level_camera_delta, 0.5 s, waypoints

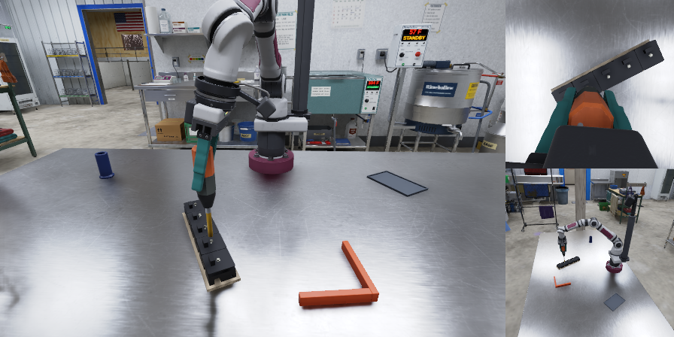R -94 199 413, -25 97 4, 15 0 99, 33. Camera 1137, 0 40 92, 100 1 0

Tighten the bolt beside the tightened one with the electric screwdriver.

R501509499500500500467
